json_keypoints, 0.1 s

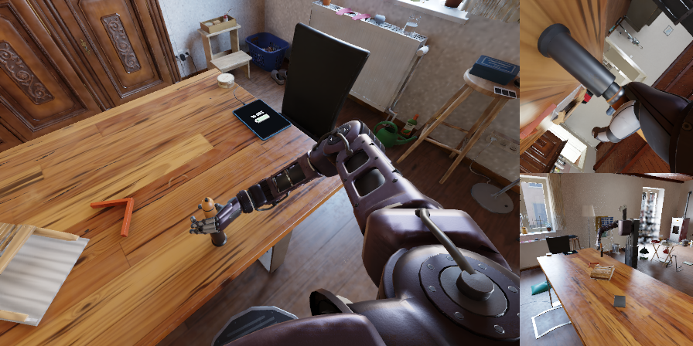R 439 6 124, 59 81 -7, -81 58 -6, 44, tips 13 15 105, 18 84 105, 3 59 105, -10 59 102, -23 82 89. Base. Head -24 53. Camera 117 -32 685, 55 -24 -80, -41 -91 0
{"arm": {"points": [368.7, -90.4, 132.1, 464.8, -12.1, 125.8, 413.3, 25.0, 121.8], "thumb": [12.8, 15.3, 104.5], "index": [17.6, 84.4, 105.3], "middle": [3.5, 58.6, 105.3], "ring": [-10.4, 58.8, 102.3], "little": [-23.0, 81.9, 88.9]}, "base": [0.0, 0.0, 0.000], "head": [-0.419, 0.926]}

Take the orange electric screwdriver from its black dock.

{"arm": {"points": [370.7, -91.4, 131.9, 464.3, -11.1, 125.4, 416.8, 22.8, 121.9], "thumb": [12.8, 17.4, 104.5], "index": [17.6, 83.6, 105.6], "middle": [3.4, 53.6, 105.3], "ring": [-10.4, 53.8, 102.3], "little": [-23.3, 83.5, 87.6]}, "base": [0.0, -0.2, 0.000]}
